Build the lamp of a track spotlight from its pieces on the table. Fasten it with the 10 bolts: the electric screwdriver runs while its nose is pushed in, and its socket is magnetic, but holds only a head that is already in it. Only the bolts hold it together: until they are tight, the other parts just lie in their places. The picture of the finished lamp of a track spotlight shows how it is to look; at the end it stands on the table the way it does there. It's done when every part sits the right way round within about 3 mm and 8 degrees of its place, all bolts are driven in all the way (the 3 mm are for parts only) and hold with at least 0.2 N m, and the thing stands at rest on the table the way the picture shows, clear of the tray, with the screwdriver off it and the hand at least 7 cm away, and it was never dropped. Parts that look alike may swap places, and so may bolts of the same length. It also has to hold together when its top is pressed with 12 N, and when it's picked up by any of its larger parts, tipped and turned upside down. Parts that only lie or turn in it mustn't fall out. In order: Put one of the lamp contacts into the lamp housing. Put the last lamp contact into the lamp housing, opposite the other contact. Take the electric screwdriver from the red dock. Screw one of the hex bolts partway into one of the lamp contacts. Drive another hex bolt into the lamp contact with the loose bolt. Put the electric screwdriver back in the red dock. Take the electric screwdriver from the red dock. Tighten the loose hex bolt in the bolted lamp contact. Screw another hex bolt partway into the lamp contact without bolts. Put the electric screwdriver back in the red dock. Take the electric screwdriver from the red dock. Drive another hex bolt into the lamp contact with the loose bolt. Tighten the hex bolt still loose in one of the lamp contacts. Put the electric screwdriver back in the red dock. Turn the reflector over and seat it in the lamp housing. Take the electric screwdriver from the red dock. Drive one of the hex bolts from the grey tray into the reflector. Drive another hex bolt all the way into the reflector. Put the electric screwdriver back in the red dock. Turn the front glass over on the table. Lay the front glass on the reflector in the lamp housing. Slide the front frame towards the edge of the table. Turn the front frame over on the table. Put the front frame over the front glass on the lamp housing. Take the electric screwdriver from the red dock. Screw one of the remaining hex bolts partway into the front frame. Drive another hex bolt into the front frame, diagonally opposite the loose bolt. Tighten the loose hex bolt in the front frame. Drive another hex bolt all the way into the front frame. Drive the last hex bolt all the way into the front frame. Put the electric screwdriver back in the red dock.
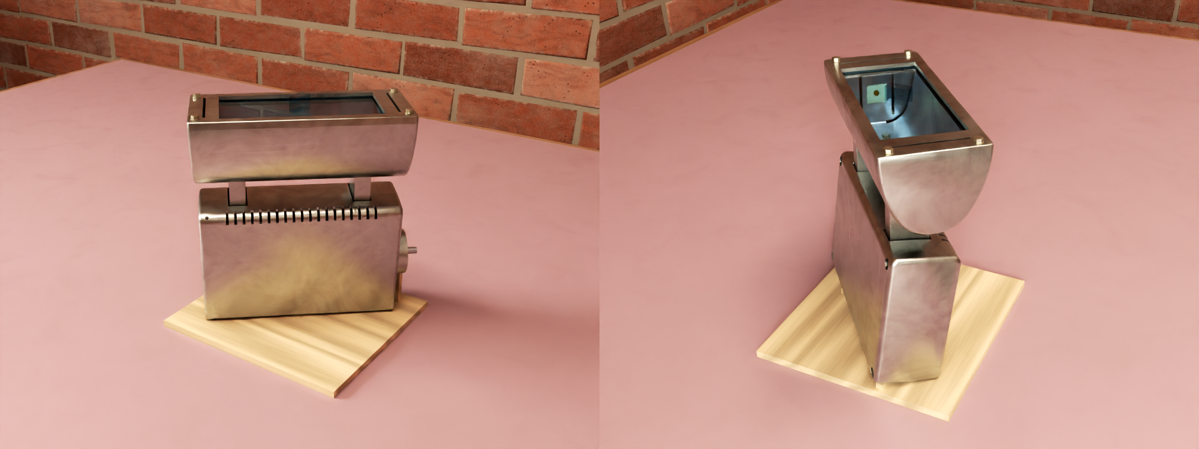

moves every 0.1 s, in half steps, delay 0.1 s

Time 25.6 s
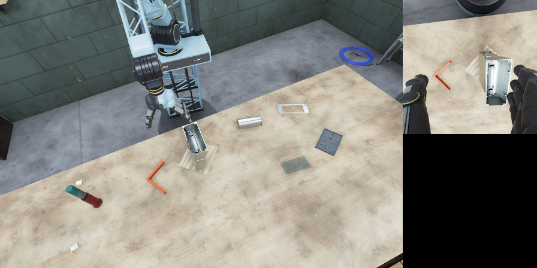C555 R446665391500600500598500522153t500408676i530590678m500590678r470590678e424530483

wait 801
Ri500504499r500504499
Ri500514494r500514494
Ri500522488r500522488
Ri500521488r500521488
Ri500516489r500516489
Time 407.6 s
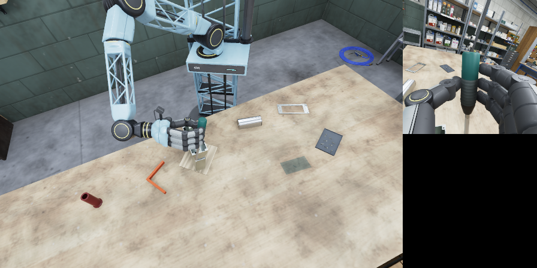C555 R479647360600505496497481402025t500475675i530523678m500523678r470522678e421571452

R464488511529502478500
R474494510522500482500
R481500506515500486500
R490504504509500492500
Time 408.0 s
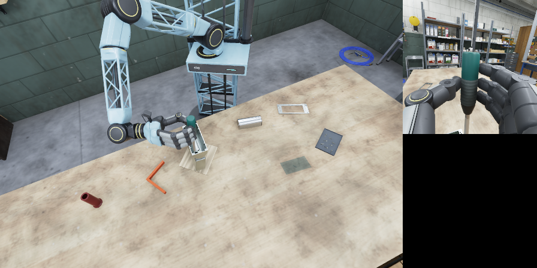C555 R473645362600493494494499400025t500475675i530523678m500523678r470522678e417576453

R496504501
R500502500
hold
hold
hold
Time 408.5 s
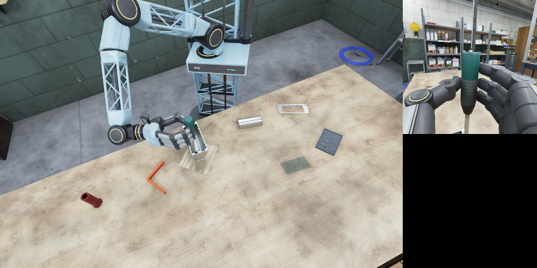C555 R472646362599491494494501400025t500475675i530523678m500523678r470522678e416577453

hold
hold
hold
hold
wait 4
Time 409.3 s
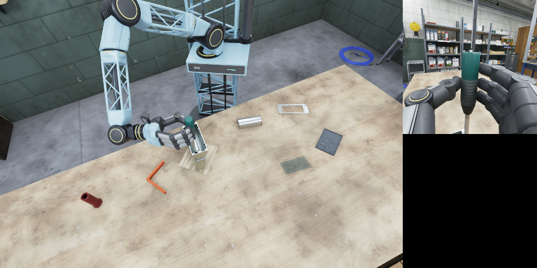C555 R472646362599491494494501400025t500475675i530523678m500523678r470522678e416577453

hold
hold
hold
hold
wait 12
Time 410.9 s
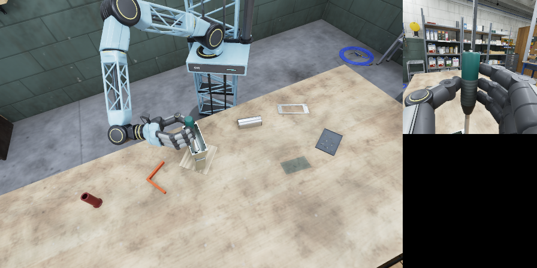C555 R472646362599491494494501400025t500475675i530523678m500523678r470522678e416577453

hold
hold
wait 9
R499502501
R499506501500500497500
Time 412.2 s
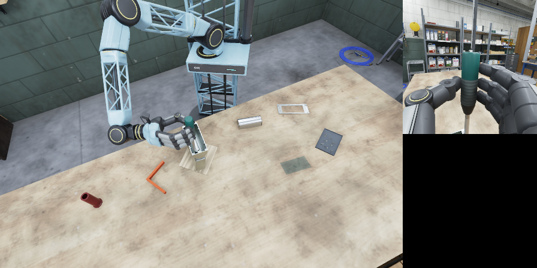C555 R472646362599491494494501400025t500475675i530523678m500523678r470522678e416577453

R499516501499500496500
R499524501499500496500
R500530500
R501534501
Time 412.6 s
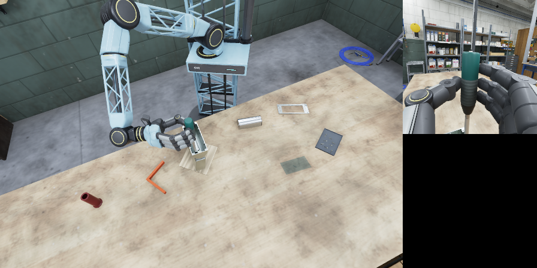C555 R472650362599489495494500400025t500475675i530523678m500523678r470522678e414581451

R501530501
R501522501
R501512501
R503506503
